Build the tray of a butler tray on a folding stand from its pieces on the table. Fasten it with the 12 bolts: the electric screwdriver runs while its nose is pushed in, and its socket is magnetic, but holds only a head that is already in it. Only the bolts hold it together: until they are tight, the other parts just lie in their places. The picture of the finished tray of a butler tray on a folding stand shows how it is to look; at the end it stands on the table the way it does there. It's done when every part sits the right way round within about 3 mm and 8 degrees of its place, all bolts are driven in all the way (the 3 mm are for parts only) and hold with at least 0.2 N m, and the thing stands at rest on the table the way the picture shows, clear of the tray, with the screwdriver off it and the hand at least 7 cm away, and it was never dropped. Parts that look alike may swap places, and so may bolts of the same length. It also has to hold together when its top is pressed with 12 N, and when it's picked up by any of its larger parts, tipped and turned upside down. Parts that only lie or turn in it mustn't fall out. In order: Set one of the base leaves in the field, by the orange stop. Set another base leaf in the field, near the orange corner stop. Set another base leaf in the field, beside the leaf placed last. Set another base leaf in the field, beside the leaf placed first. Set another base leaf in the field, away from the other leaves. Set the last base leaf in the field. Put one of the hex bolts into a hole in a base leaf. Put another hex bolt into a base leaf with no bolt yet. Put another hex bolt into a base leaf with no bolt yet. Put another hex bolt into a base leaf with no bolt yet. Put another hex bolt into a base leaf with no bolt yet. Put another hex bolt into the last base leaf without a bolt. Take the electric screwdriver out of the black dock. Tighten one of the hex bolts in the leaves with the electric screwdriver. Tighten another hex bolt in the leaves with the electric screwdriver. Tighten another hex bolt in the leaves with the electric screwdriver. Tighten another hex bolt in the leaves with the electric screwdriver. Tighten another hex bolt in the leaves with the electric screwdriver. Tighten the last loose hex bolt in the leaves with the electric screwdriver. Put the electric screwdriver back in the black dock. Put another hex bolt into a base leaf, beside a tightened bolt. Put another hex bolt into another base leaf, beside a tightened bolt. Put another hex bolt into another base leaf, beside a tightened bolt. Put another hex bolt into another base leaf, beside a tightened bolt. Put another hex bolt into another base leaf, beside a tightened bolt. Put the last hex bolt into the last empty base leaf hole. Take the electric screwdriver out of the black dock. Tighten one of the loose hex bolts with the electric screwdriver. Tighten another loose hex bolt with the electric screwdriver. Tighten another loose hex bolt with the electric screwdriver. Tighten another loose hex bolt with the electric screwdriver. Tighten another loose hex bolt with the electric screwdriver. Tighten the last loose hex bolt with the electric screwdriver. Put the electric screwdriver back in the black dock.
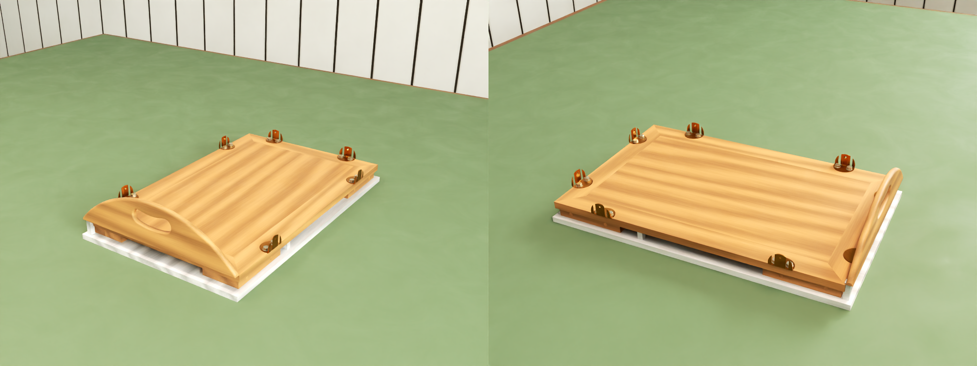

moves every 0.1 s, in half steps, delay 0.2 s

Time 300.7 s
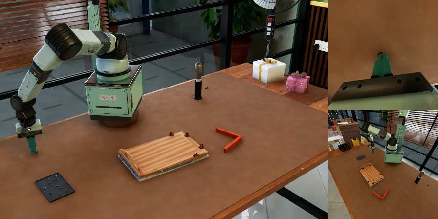C527 R359716583500600500407500464001e410596571

R564424482500512500500
R577428474500518500500
R582442468501522498500
R592458457501528498500
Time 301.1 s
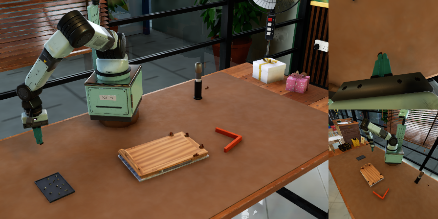C527 R369702580500600499405499470001e422585572

R594476454503532500500
R595488450500534500500
R593494449500538500500
R594498451500540500500
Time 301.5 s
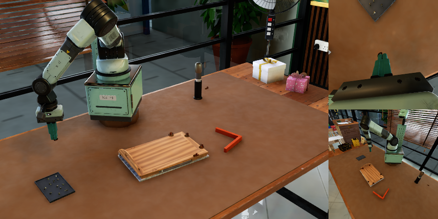C527 R389694571500600500400500490001e442577575

R591500459500538500500e587508516
R590500466500538500500
R594500471500540500500
R592500477498540499500
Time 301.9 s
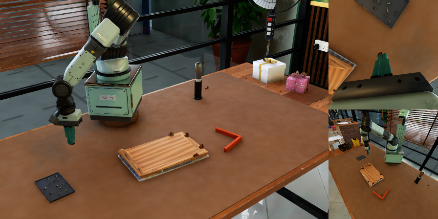C527 R408694562499600500402499518001e461577578

R592500482498540499500
R591502489501538498500
R596502497501538498500
R600500508500540500500e574504551
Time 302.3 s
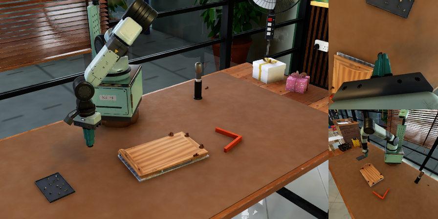C527 R427694558500600500411500545001e477578584

R605500518500540500500
R602502529500538500500
R598504538500536500500
R590510552500532500500
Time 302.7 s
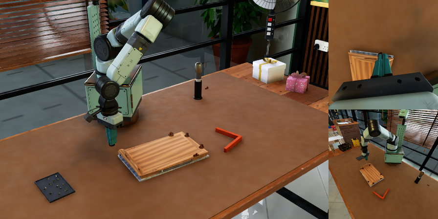C527 R451694561500600500430500571001e496578598

R583516569500528500500
R560528585500522500500e540500558
R536536587501518498500
R520538583501512498500
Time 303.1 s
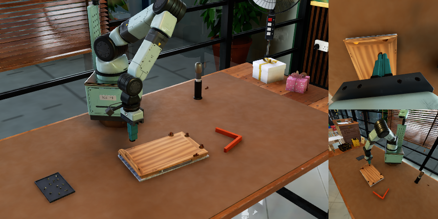C527 R468698574499600500446500584000e506577612

R510534569500506500500
R497530539500502500500e523530506
R489524509
R488518496
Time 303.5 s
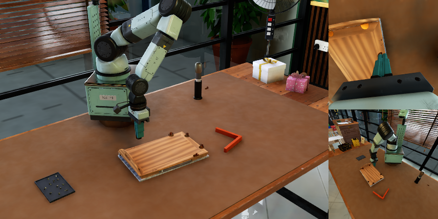C527 R471704588500600500451500587000e509579616

R493512495
hold
hold
hold
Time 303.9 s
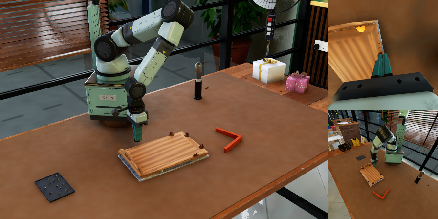C527 R469708588500600500451500587000e511584613

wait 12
R497500500
R491504499
R485508497500502500500
R477512494
R473514493
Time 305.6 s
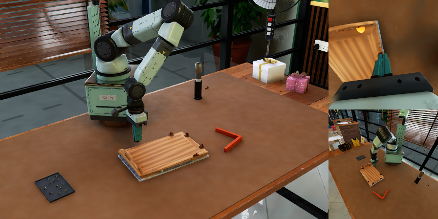C527 R468708588500600500451500587000e511585613

R480514493
R488514496
R496512499
R498510499
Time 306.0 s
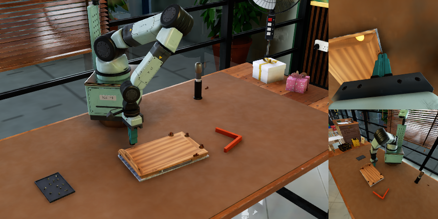C527 R463711586500600500451500587000e511590607

R500508500
R499506502
hold
R502502501
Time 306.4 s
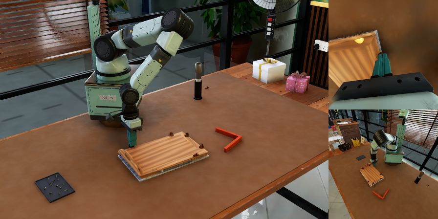C527 R463713586500600500451500587000e511592606

hold
hold
hold
hold
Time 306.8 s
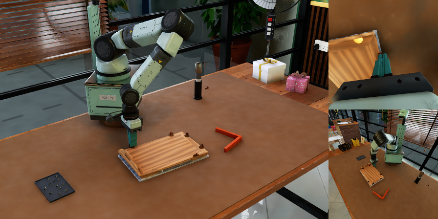C527 R463714586500600500451500587000e511593606

hold
hold
hold
hold
hold
hold
R500500497
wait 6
R500502500
hold
R500504500
hold
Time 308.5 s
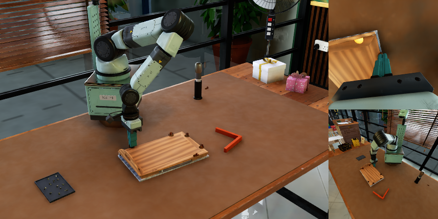C527 R463714586500600500451500587000e511593606

R500502500
R500504500
hold
hold
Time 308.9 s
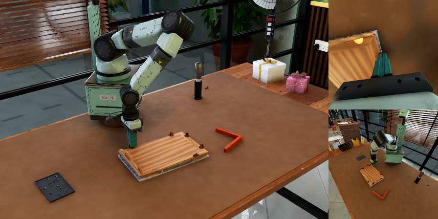C527 R463714586500600500451500587000e511593606

R501502498
R502502497
hold
R502504497
R502504497
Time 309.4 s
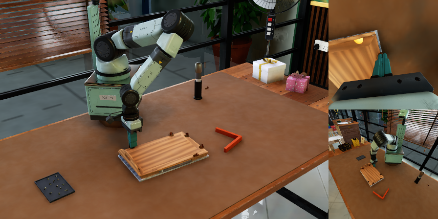C527 R463714586500600500451500587000e511593606

R502502497
R502502497
hold
hold
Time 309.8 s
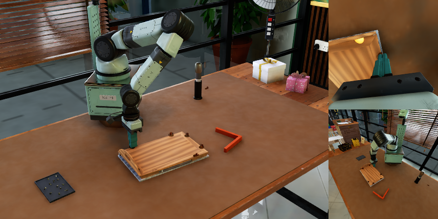C527 R463714585500600500451500587000e511593606

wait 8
R501502498500500500514
R501502498500500500507
hold
hold
hold
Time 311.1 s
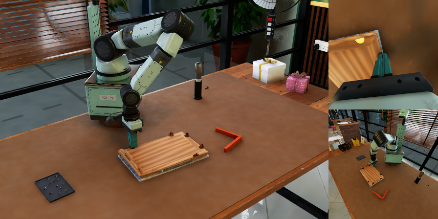C527 R463714585500600500452500587005e511593606

hold
R499496502
hold
R500498500
hold
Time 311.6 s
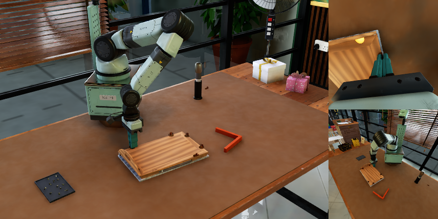C527 R463714585500600500452500587005e511593606

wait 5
R501500498
hold
R501502498
R501502498
hold
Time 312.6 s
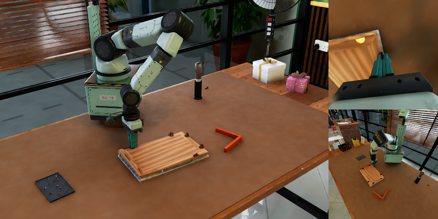C527 R464714585500600500451500587005e511592606

R501500498
hold
hold
hold
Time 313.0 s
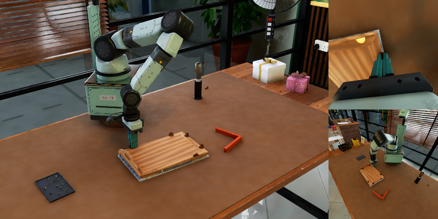C527 R464714585500600500451500587005e511593606

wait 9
R499498502
hold
R499496502
R500492500
R500488500
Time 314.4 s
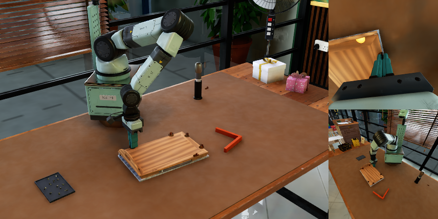C527 R464714585500600500451500587005e511592606

R502486501
R506482502
R514480505
R517480510
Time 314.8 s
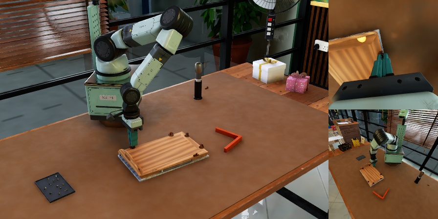C527 R464711585500600500452500587005e510590607

R521484512
R521488512
R513494507
R505496503
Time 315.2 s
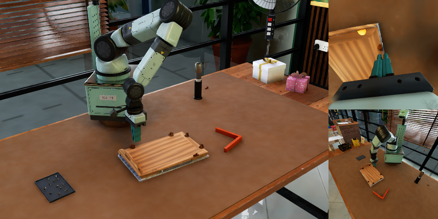C527 R468707587500600500451500587005e510583612

hold
hold
hold
hold
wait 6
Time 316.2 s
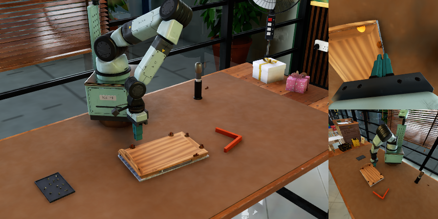C527 R469707588500600500451500587005e510582613

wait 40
R502496501
R502492501
R500488500
R499482502
R502468501e489468519
R506454499
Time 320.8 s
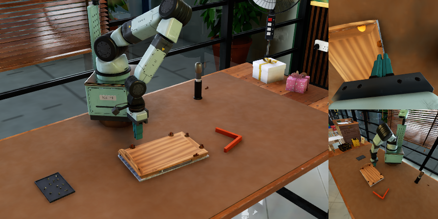C527 R469705588500600500451500587005e509579614

R519434491
R536418484e470426567
R550412479
R553412474500498500500
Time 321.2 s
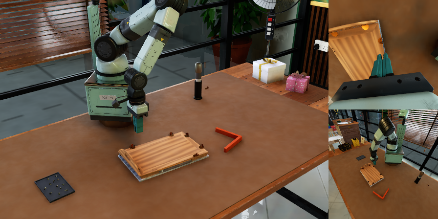C527 R471696587500600500452500587005e505570620

R556410473
R558408477502498501508
R563410484
R567414492500498500500
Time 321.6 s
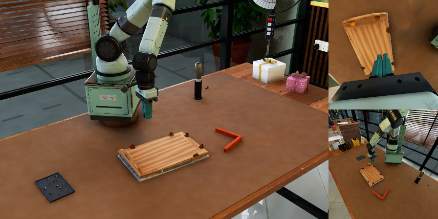C527 R483675582500600500451500587005e500558639

R576422507500496500500
R581430524
R585448543500498500500
R584466558500496500500
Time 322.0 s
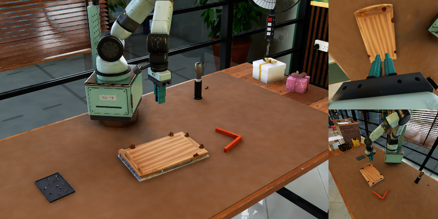C527 R497657581500600500449500586013e498555653

R581482573
R574494579501496498500
R565500588501496498500
R559502593500496500500
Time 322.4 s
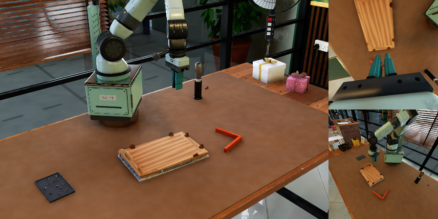C527 R514650594499600500447500585013e497556668

R552502599500496500500
R547502600501496498500
R539502604501496498500
R530500603500496500500
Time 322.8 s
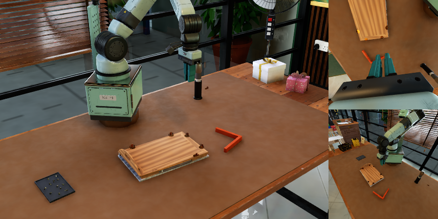C527 R525651611499600500445500584013e495557679

R527500607502496501500
R524500608503496500500
R519500607501496498500
R516500612500494500500
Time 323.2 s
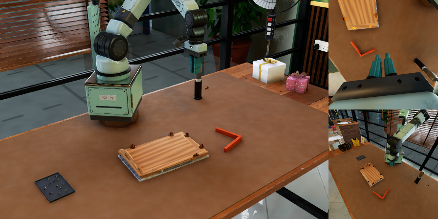C527 R532651633499600500443500582013e488559694

R511500609
R507500608500496500500
R502500607501496498500
R498498609503494500500
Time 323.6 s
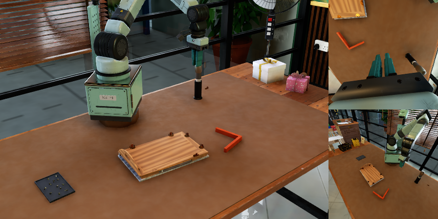C527 R535651656500600500440500580013e478561706

R500500613
R507502608500496500500
R514506608500496500500
R519508607500496500500
